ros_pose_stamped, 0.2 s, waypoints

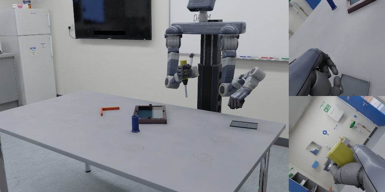R 547 165 341, 64 76 15, 75 -65 9, 0, tips 36 66 101, 19 35 71, 5 34 71, -9 29 68, -21 29 65. L 354 373 91, -4 -6 -100, -83 56 0, 0, tips 17 -37 106, 19 -56 107, 6 -43 72, -10 -41 63, -21 -39 58. Base. Camera 1998 937 602, -78 -58 -24, -59 81 -2
right_pose: {position: {x: 0.5472, y: 0.1654, z: 0.3407}, orientation: {x: -0.580, y: -0.301, z: -0.699, w: 0.289}}
right_gripper: {position: 0.0000}
right_thumb: {thumb_x: 0.0360, thumb_y: 0.0655, thumb_z: 0.1015}
right_index: {index_x: 0.0194, index_y: 0.0354, index_z: 0.0711}
right_middle: {middle_x: 0.0055, middle_y: 0.0335, middle_z: 0.0710}
right_ring: {ring_x: -0.0090, ring_y: 0.0291, ring_z: 0.0679}
right_little: {little_x: -0.0208, little_y: 0.0288, little_z: 0.0649}
left_pose: {position: {x: 0.3543, y: 0.3730, z: 0.0909}, orientation: {x: 0.469, y: -0.883, z: 0.017, w: 0.031}}
left_gripper: {position: 0.0000}
left_thumb: {thumb_x: 0.0174, thumb_y: -0.0372, thumb_z: 0.1065}
left_index: {index_x: 0.0186, index_y: -0.0562, index_z: 0.1074}
left_middle: {middle_x: 0.0064, middle_y: -0.0434, middle_z: 0.0725}
left_ring: {ring_x: -0.0100, ring_y: -0.0413, ring_z: 0.0629}
left_little: {little_x: -0.0210, little_y: -0.0390, little_z: 0.0576}
base: {forward: 0.0000, left: 0.0000, turn_left: 0.000}

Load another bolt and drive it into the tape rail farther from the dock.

right_pose: {position: {x: 0.5476, y: 0.1657, z: 0.3405}, orientation: {x: -0.583, y: -0.303, z: -0.697, w: 0.288}}
right_thumb: {thumb_x: 0.0337, thumb_y: 0.0723, thumb_z: 0.0979}
right_index: {index_x: 0.0207, index_y: 0.0452, index_z: 0.0550}
right_middle: {middle_x: 0.0052, middle_y: 0.0455, middle_z: 0.0570}
right_ring: {ring_x: -0.0100, ring_y: 0.0431, ring_z: 0.0519}
right_little: {little_x: -0.0217, little_y: 0.0407, little_z: 0.0451}
left_pose: {position: {x: 0.3528, y: 0.4014, z: 0.0798}, orientation: {x: 0.432, y: -0.900, z: 0.018, w: 0.060}}
left_gripper: {position: 0.0008}
left_thumb: {thumb_x: 0.0174, thumb_y: -0.0349, thumb_z: 0.1065}
left_index: {index_x: 0.0183, index_y: -0.0587, index_z: 0.1076}
left_middle: {middle_x: 0.0064, middle_y: -0.0433, middle_z: 0.0738}
left_ring: {ring_x: -0.0100, ring_y: -0.0413, ring_z: 0.0649}
left_little: {little_x: -0.0208, little_y: -0.0390, little_z: 0.0587}
